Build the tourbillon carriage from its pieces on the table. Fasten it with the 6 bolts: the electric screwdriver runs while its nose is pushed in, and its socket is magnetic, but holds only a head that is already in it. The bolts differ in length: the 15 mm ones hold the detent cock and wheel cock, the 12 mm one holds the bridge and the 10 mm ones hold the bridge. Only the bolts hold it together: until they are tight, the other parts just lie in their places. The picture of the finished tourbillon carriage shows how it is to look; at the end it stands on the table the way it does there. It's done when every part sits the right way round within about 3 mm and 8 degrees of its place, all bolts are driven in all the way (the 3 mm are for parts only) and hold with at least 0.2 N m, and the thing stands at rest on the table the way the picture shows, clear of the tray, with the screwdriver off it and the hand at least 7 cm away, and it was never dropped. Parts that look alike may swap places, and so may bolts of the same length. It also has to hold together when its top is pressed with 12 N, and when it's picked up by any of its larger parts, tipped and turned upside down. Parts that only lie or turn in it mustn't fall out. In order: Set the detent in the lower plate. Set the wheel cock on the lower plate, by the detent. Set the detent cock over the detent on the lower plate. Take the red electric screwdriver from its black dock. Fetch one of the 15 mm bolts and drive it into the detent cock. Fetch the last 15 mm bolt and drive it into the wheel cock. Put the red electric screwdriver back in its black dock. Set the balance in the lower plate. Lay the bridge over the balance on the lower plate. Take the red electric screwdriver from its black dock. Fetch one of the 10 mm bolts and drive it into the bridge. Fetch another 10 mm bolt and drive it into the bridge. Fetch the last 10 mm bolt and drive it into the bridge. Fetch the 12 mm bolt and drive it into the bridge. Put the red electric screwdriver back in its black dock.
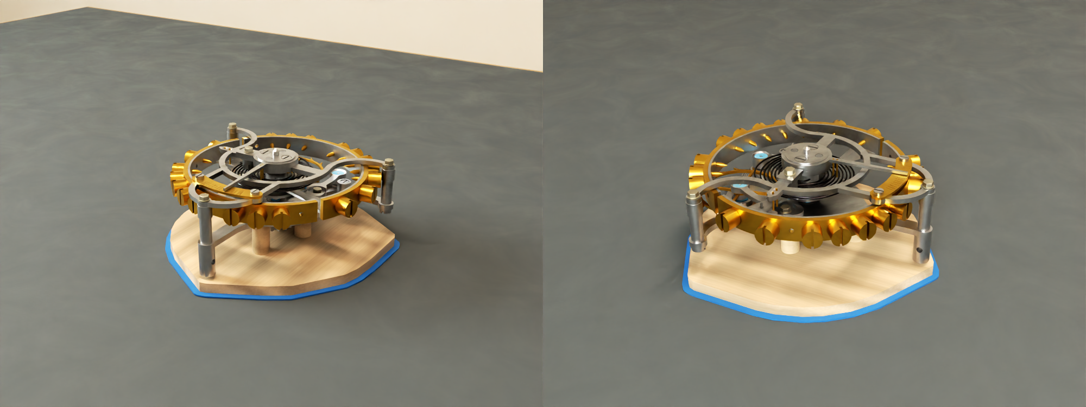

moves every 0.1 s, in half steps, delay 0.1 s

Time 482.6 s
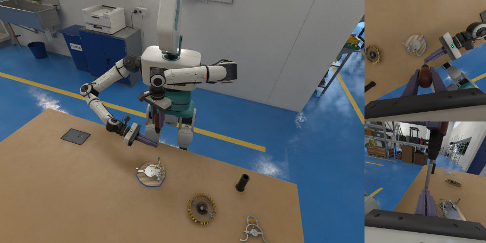C544 R481713423593531479478498402002e372680495 L482673423499600500422499563035e556602438

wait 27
R500500500500500500514
R500500500500500500510
hold
hold
hold
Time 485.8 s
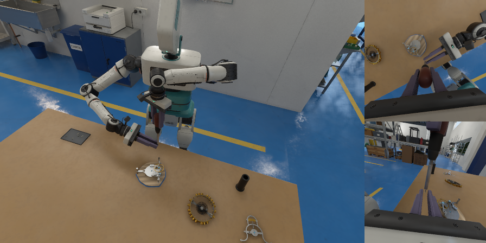C544 R481713423593531479478498402012e372680495 L482673423499600500422499563035e556602438

hold
R496500502
R480496506
R459492510498500503500
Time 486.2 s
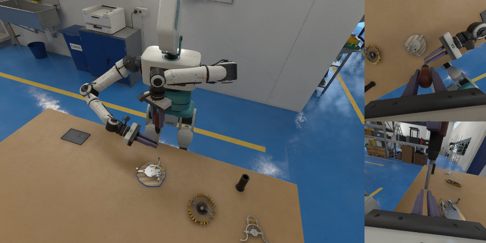C544 R480712424593531479478498402012e371680496 L482673423499600500422499563035e556602438

R432496515495500511500
R414500518492502521500 L499498497
R405504521487502529500 L496498479
R399510520485500536500 L496498457
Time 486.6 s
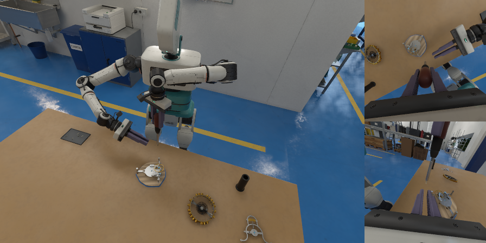C544 R465712427588541476478491403012e365673503 L482673423499600500422499563035e556602438

R395514518485500540500 L494498433
R395516518487498541500 L493500416
R395516518487496541500 L491504408
R395514518488496542500 L490512405
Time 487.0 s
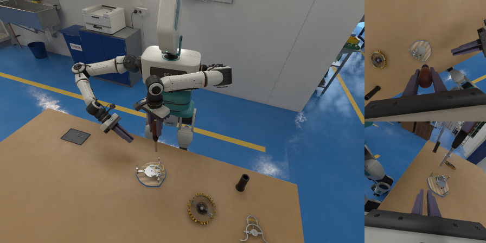C544 R441715431572562470484474405012e358658515 L480673407499600501422499563035e551606436

R396514520491496541500 L491526415
R396514520491494541500 L491538431
R394512519491492541500 L495548455
R393512521493492542500 L496548476
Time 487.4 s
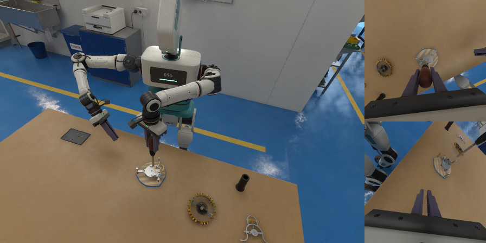C544 R418718436551580467498463407012e357646525 L478680390499600501422499563035e541615433

R393510521494492544500 L498536492
R391510520497492543500 L500522500
R390510522497492543500 L500512500
R392510523500492542500e506480525 L500508500
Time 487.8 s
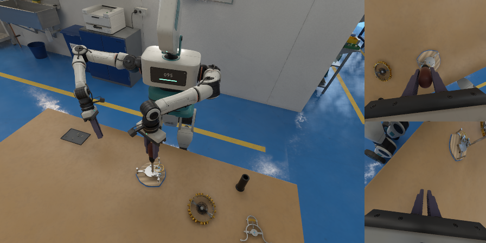C544 R391721441521591466519462410012e358636533 L478688388499600500422499563035e540620432

R393508521502492543500 L501504503e499496502
R393508521502490543500 L499502502
R392508523504490543500
R393508521507490542500e502496508
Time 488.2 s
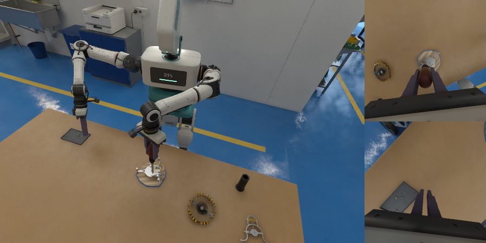C544 R367723446494594468536472411012e359632537 L478689388499600500422499563035e539620432

R393506521507490542500
R392508523508492540500 L502498501
R399514523509492539500
R410520520508494533500 L500498500
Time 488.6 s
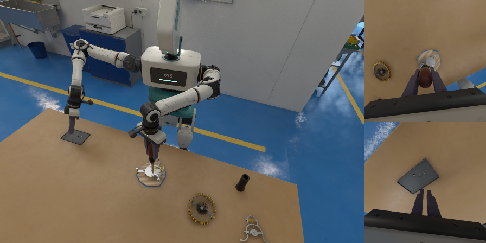C544 R343725451467590472549491413012e359632537 L478689388499600500422499563035e540620432

R432532515507496523500
R456540510505498515500
R478534505
R493524503
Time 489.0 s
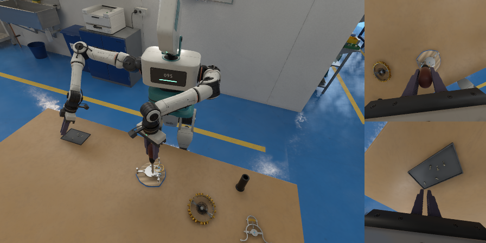C544 R332732453457587475551500414012e358635534 L478689388499600500422499563035e540620432

R500514500
R500510500
R500508500
hold
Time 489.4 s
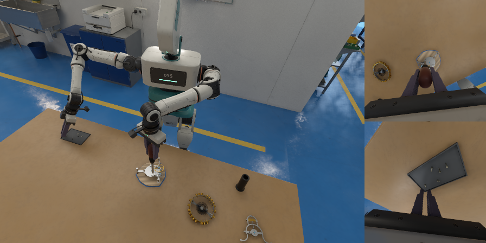C544 R332735453457587474551500414012e358636534 L478689388499600500422499563035e540620432

R502502501
R500502500
R500502500
hold
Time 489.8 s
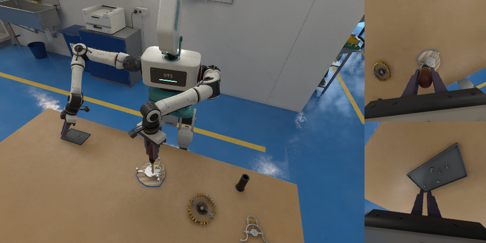C544 R332735453457587474551500414012e358636533 L478689388499600500422499563035e540620432

hold
hold
hold
hold
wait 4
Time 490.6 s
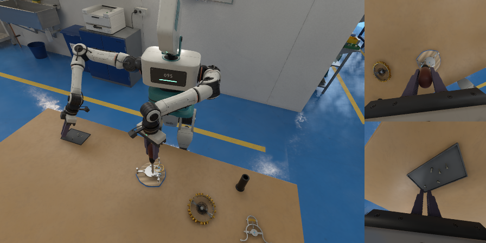C544 R332735453457587475551500414012e358636533 L478689388499600500422499563035e540620432

hold
hold
hold
hold
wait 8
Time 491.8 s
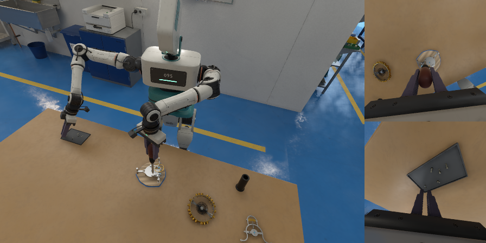C544 R332735453457587475551500414012e358636533 L478689388499600500422499563035e540620432

hold
hold
hold
hold
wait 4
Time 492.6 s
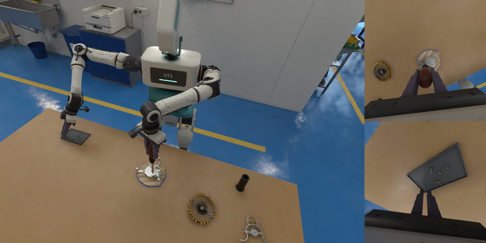C544 R332735453457587474551500414012e358636533 L478689388499600500422499563035e540620432

hold
hold
hold
hold
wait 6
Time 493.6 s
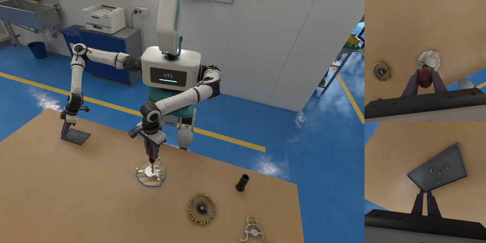C544 R332735453457587474551500414012e358636533 L478689388499600500422499563035e540620432

hold
hold
hold
hold
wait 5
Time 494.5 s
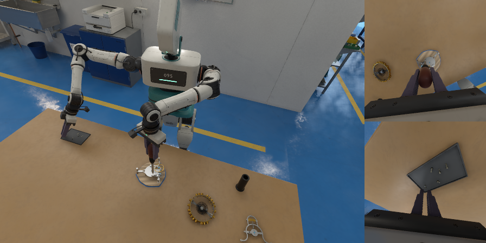C544 R332735453457587474551500414012e358636533 L478689388499600500422499563035e540620432

hold
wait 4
L502500501
L502504501
L502504501
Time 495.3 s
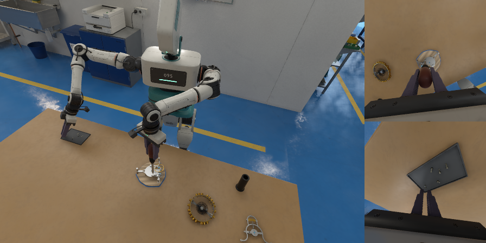C544 R332735453457587474551500414012e358636533 L478690388499600500422499563035e540620432

L502504501
L502502501
L502502501
hold
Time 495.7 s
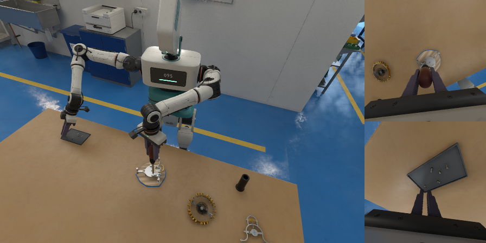C544 R332735453457587474551500414012e358636533 L479690388499600500422499563035e540620432

hold
L499498502
L497498501
L498498499
L501500498
